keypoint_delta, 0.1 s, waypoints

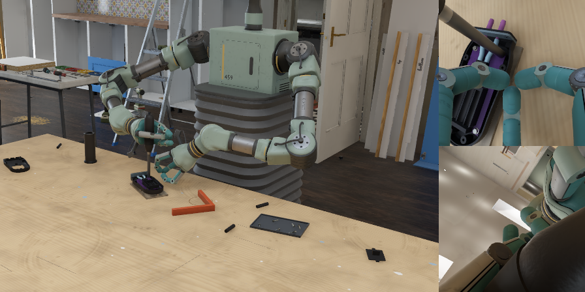R -159 514 1760, 69 3 -72, 72 1 69, 25, tips 0 27 135, 12 12 155, -16 8 155. L -176 648 1805, -72 63 28, 35 -1 94, 7, tips 0 12 133, 10 -6 132, -10 -6 132. Base. Camera 689, 1 29 96, 100 -3 0

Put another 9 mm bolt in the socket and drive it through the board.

R498518501498491498504490504t505508493i501496500m500497500 L500500500501500504498500495t500500500i500499500m500499500 B500500500
